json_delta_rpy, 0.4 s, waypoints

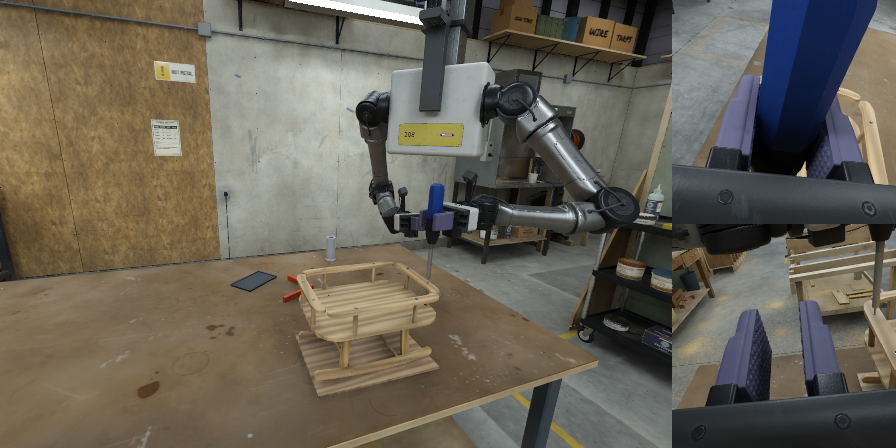R 239 60 289, 59 79 17, 80 -60 1, 22. L 444 130 351, 88 -47 -1, -47 -88 0, 32. Base. Camera 1154 319 519, -82 -51 -25, -54 84 3

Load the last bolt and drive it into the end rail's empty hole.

{"right": {"position": {"x": 0.1, "y": 0.0, "z": 0.1}}, "left": {"position": {"x": 0.1, "y": 0.0, "z": 0.6}, "rotation": {"roll": 0.0, "pitch": 0.1, "yaw": -0.1}, "grip": 0.21}, "base": {"forward": 0.0, "left": -0.1, "turn_left": 0.0}}
